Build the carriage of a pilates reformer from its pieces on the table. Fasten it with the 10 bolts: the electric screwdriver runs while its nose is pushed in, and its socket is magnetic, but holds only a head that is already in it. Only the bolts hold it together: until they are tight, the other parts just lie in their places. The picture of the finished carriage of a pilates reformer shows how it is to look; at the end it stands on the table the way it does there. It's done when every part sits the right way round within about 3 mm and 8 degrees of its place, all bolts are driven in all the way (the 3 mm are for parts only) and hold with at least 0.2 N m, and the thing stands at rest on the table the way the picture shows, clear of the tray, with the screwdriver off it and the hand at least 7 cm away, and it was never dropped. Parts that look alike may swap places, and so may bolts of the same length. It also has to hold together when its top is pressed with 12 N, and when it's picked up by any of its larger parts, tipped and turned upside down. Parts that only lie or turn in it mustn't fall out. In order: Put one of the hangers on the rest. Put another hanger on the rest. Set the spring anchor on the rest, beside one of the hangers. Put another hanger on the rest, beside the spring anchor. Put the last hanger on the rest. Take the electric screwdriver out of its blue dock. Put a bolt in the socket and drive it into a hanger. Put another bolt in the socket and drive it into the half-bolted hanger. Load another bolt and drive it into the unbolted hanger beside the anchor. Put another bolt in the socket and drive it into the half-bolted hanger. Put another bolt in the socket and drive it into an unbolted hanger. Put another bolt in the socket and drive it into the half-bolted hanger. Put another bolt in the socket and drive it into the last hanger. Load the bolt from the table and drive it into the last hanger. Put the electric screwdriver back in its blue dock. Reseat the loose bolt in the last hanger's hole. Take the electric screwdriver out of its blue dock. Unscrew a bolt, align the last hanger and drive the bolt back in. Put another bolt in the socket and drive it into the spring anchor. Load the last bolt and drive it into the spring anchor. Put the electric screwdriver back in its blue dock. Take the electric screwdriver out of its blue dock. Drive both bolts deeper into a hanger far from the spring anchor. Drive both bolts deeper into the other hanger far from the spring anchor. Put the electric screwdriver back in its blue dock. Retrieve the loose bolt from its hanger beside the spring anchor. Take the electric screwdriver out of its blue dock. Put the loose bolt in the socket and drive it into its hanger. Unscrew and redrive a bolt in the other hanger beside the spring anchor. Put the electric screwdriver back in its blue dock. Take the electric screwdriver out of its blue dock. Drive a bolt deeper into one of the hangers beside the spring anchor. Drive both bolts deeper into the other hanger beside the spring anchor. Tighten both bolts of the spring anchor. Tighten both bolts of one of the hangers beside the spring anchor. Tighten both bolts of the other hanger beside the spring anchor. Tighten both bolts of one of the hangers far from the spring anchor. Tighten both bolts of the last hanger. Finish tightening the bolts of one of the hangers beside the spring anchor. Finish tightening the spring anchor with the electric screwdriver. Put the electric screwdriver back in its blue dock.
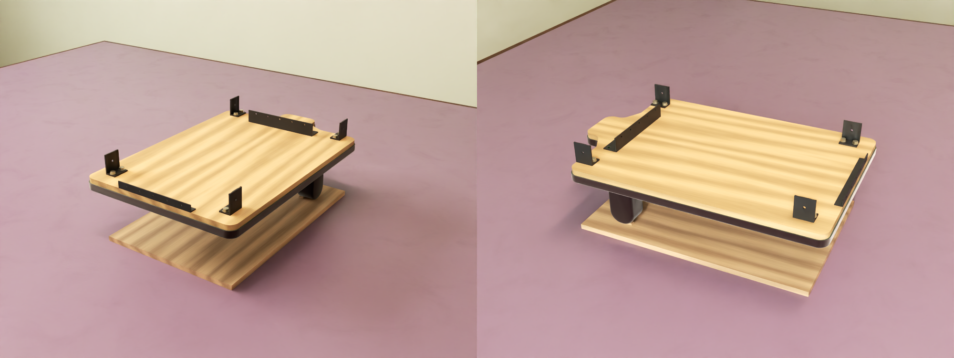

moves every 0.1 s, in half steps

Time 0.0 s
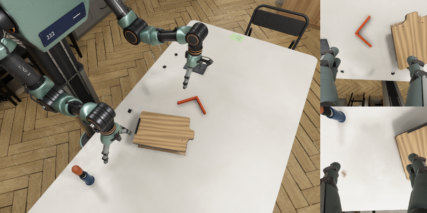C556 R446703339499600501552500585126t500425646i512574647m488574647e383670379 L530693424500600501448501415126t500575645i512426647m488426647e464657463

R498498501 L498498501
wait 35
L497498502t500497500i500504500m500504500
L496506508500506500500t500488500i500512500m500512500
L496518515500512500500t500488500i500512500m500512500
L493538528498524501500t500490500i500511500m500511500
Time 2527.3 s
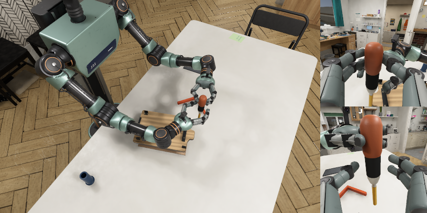C556 R538709387576501565565499424056t500463645i512536647m488535646e423717386 L539696389478498402402499522027t500522645i512478646m488478646e484715484

hold
hold
hold
hold
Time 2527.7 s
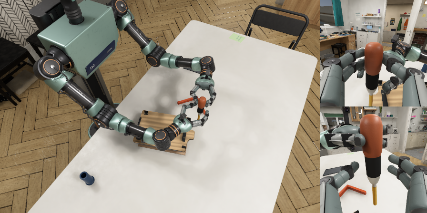C556 R537709385576500565565499424056t500463645i512536647m488535646e423717385 L539696387478499402402499522027t500522645i512478646m488478646e484715484

hold
hold
hold
hold
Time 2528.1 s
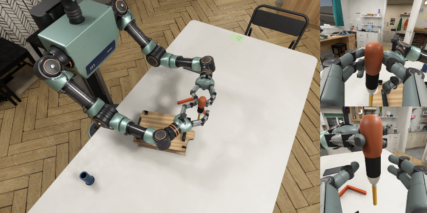C556 R537709385576500565565499424056t500463645i512536647m488535646e423717385 L539696387478499402402499522027t500522645i512478646m488478646e484715484

hold
R495498504 L495498504
R490502507500498500500 L489500506500504500500
R482506513502496499500 L481504511500508500500
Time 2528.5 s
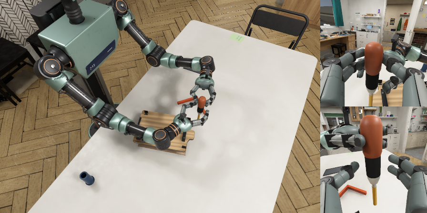C556 R537709386576500565565499424056t500463645i512536647m488535646e423718386 L538697388477499403403498523027t500522645i512478646m488478646e484715484

R470512520503492500500 L471510521502512499500
R462514526504490499500 L465516526502514499500
R459514525504488499500 L465518526502516499500
R465514521502486499500 L468516521502514499500
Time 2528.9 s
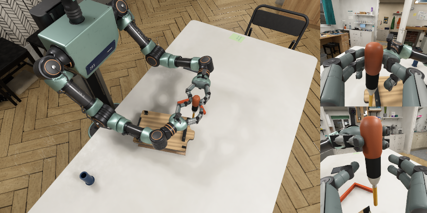C556 R530712391572498570570501428056t500463645i512536647m488535646e419721388 L532700392468500405405499532027t500522645i512478646m488478646e482717486

R480512513502486499500 L480512513500508500500
R490508507502490499500 L489510506500504500500
hold
R496498501500498500500
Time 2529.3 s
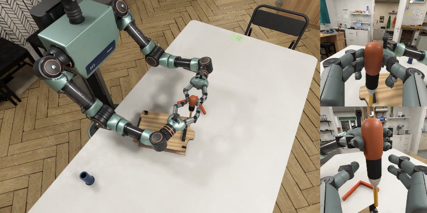C556 R528714392567497575575501433056t500463645i512536647m488535646e419721387 L529703394465500406406499535027t500522645i512478646m488478646e482718487

hold
hold
R498498501
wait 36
Li500527489
hold
hold
hold
hold
hold
hold
hold
hold
Rt500501500i500498500m500499500
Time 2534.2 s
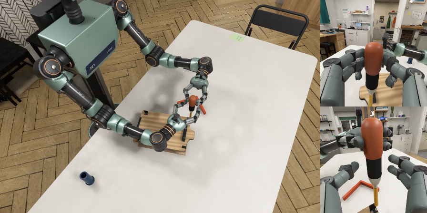C556 R527714392566498575575501434056t500463645i512536647m488535646e419721387 L529703394465500406406499535027t500522645i512478646m488478646e482718487

R497504502t500505500i500495500m500495500 L497502502
R498514504498500501500 L495512504
R498520504i500496500 L495520504
R498522501496500501500t500504500i500496500m500497500 L497520502
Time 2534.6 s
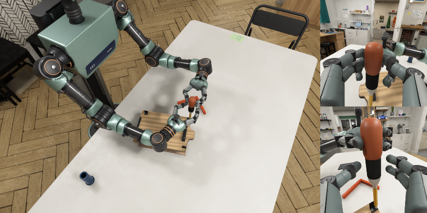C556 R528717393566498575575501434047t500468645i512531647m488531646e419721387 L529706394465500406406499535027t500522645i512478646m488478646e481719488

R497518500t500511498i500491498m500492499 L498512501
Rt500516496i500487497m500487497
Rt500498500i500501500m500501500
Rt500492502
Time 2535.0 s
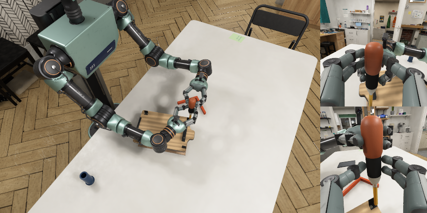C556 R528719392566500575575500434032t500475644i512524645m488525645e419721387 L529707394465500406406499535027t500522645i512478646m488478646e481719488

Rt500489503i500508502m500508502
Rt500496501i500504501m500504501
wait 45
R497498502 L497498502
R498500504
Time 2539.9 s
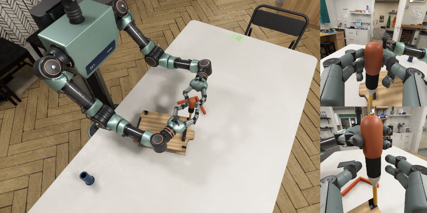C556 R527719392566500575575500434044t500469645i512530647m488530647e419721387 L529707394465500406406499535027t500522645i512478646m488478646e481719488

L500500503
R498500504
R497502502 L498500501
R497504502t500501500i500498500m500498500 L497500502
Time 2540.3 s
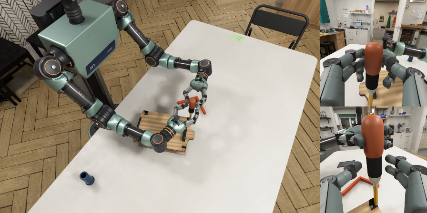C556 R528720393566500575575500434044t500469645i512530647m488530647e419721387 L529708394465500406406499535027t500522645i512478646m488478646e481719488

R497504500t500505500i500495500m500495500 L496502501
R497502500i500495500 L498502501
Rt500505500i500495500m500495500
Rt500505500i500495500m500495500 L498500501
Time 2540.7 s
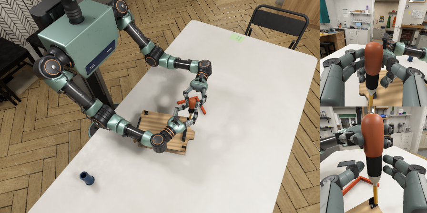C556 R527721393566500575575500434034t500474645i512525647m488525647e419721387 L529708395465500406406499535027t500522645i512478646m488478646e481719488

Rt500505500i500495500m500495500
Rt500505500i500495500m500495500
Rt500505500i500499500m500499500
R498498501t500501499i500498499m500498499
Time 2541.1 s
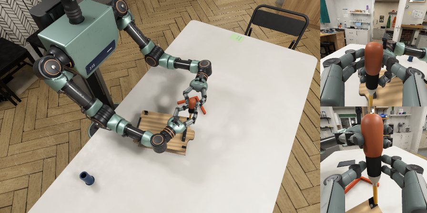C556 R527721393566500575575500434027t500478646i512522647m488522647e419721387 L529708395465500406406499535027t500522645i512478646m488478646e481719488

Rt500514495i500487496m500488496
Rt500526487i500477491m500478491
Rt500533482i500472488m500473488
Rt500532483m500474489
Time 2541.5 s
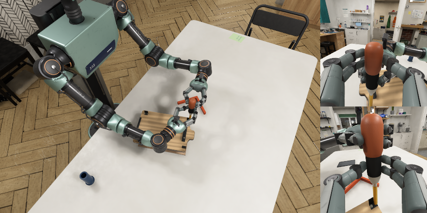C556 R528721393566500575575500434023t500480644i512520646m488520646e419721387 L529708394465500406406499535027t500522645i512478646m488478646e481719488

hold
hold
hold
hold
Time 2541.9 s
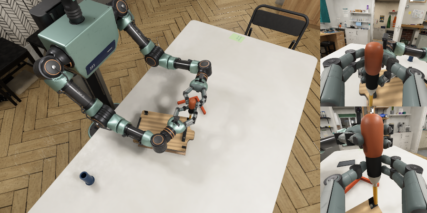C556 R528721393566500575575501434023t500480644i512520646m488520646e419721387 L529709394465500406406499535027t500522645i512478646m488478646e481719488

hold
hold
hold
hold
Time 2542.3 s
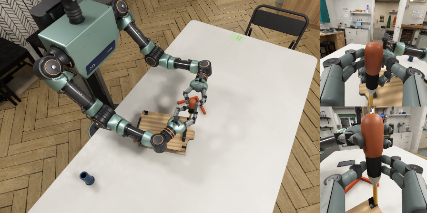C556 R528721393566500575575500434023t500480644i512520646m488520646e419721387 L529709394465500406406499535027t500522645i512478646m488478646e481719488

hold
hold
hold
hold
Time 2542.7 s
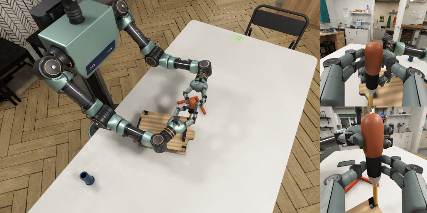C556 R528721393566500575575500434023t500480644i512520646m488520646e419721387 L529709394465500406406499535027t500522645i512478646m488478646e481719488

hold
hold
hold
hold
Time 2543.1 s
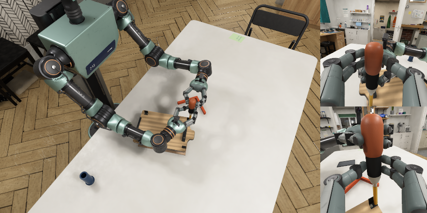C556 R528721393566500575575500434023t500480644i512520646m488520646e419721387 L529709394465500406406499535027t500522645i512478646m488478646e481719488

hold
hold
hold
hold
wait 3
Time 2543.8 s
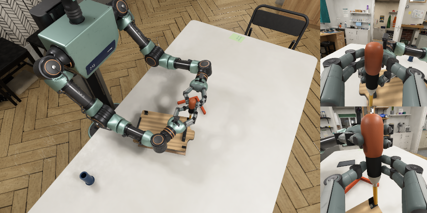C556 R528721393566500575575500434023t500480644i512520646m488520646e419721387 L529709394465500406406499535027t500522645i512478646m488478646e481719488

hold
hold
hold
hold
hold
hold
hold
Rt500531484
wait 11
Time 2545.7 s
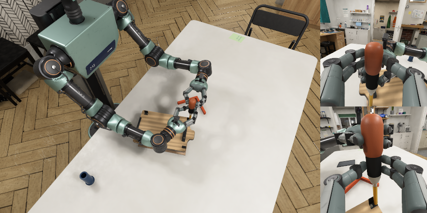C556 R528721393566500575575500434023t500480644i512520646m488520646e419721387 L529709394465500406406499535027t500522645i512478646m488478646e481719488

hold
hold
hold
hold
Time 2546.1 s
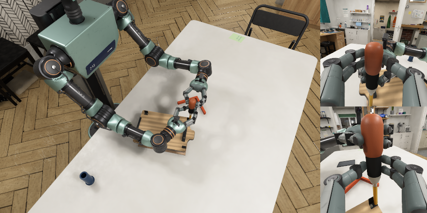C556 R528721393566500575575500434023t500480644i512520646m488520646e419721387 L529709394465500406406499535027t500522645i512478646m488478646e481719488

hold
hold
hold
R496498501 L497500502
R496502501 L497504502
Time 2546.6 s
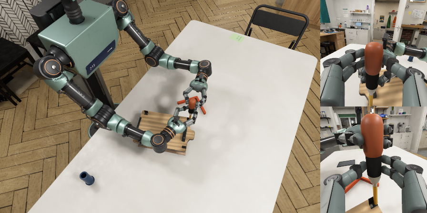C556 R528721393566500575575500434023t500480644i512520646m488520646e419721387 L529709394465500406406499535027t500522645i512478646m488478646e481719488

R497508502 L498508501
R498510501 L498514501
R498510501i500472488
L498510501
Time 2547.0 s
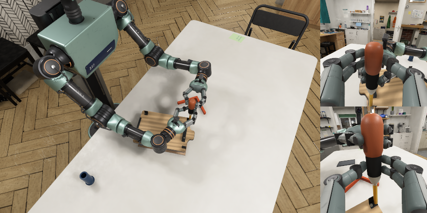C556 R528723393566499575575500434023t500481644i512520646m488520646e419721387 L529710395465500406406499535027t500522645i512478646m488478646e481719488

R498504501500500500500
hold
hold
hold
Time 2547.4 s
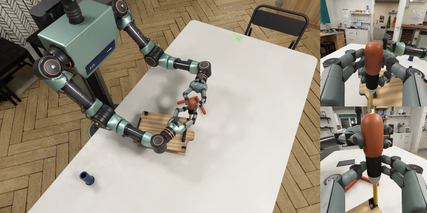C556 R528723393567499575575500433023t500481644i512520646m488520646e419721387 L529710395465500406406499535027t500522645i512478646m488478646e481719488

R498496501 L497500500
R497492500 L497496500
R498490501 L497492500
R498490501
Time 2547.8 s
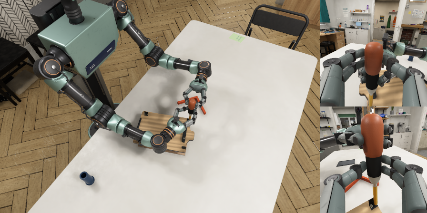C556 R528722393567500575575500433023t500481644i512520646m488520646e419721387 L529710394465500406406499535027t500522645i512478646m488478646e481719488

L497494500
hold
L496496501
hold
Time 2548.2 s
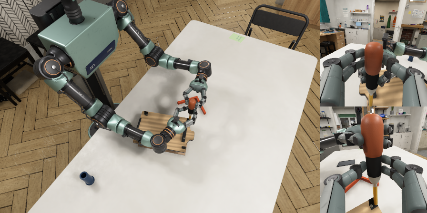C556 R527722393567500575575500433023t500481644i512520646m488520646e419721387 L529709394465500406406499535027t500522645i512478646m488478646e481719488

R498494504
hold
hold
hold
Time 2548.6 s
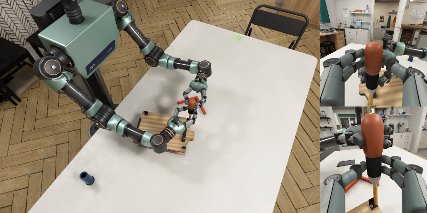C556 R527722393567500575575500433023t500481644i512520646m488520646e419722387 L529709394465500406406499535027t500522645i512478646m488478646e481719488

R500498503 L497500502
R500500503 L497504502
R500506503 L497508502
R500510503 L498512501
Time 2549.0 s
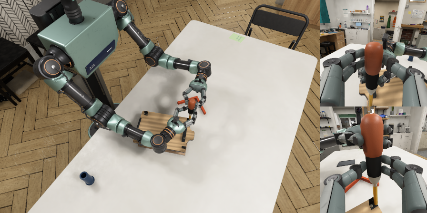C556 R527723393566499575575500434023t500481644i512520646m488520646e419721387 L529710395465500406406499535027t500522645i512478646m488478646e481719488

hold
R500502500 L498504501
R498496501 L497498500
R498492501 L497496500
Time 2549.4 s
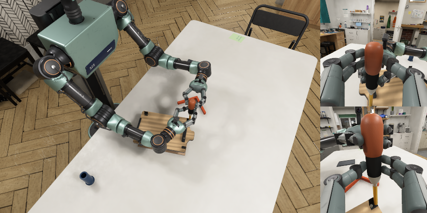C556 R527723393567499575575500433023t500481644i512520646m488520646e419721387 L529710395465500406406499535027t500522645i512478646m488478646e481719488

R498492501 L497494500
R498492501 L498494501
hold
R497492502
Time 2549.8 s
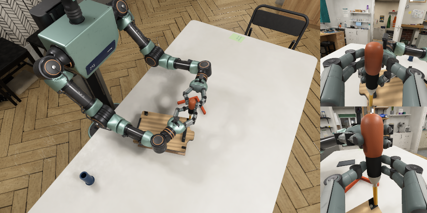C556 R528722393567500575575500433023t500481644i512520646m488520646e419722387 L529710394465500406406499535027t500522645i512478646m488478646e481719488

Ri500472487
hold
hold
hold
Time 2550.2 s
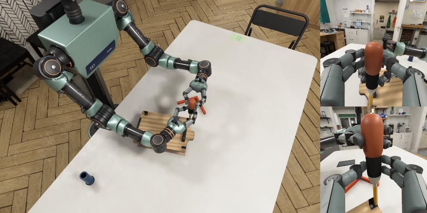C556 R527722393567499575575500433023t500481644i512520646m488520646e419722388 L529709394465500406406499535027t500522645i512478646m488478646e481719488

R498500501 L498502501
R498504501 L498506501
R498508501 L498510501
R498508501 L498512501
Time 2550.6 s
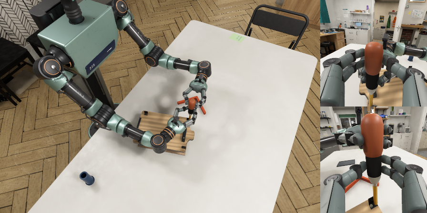C556 R527723393566499575575500434023t500481644i512520646m488520646e419721387 L529710395465500406406499535027t500522645i512478646m488478646e481719488

L500508500
L500504500
R498496501 L498498501
R498492501 L498494501
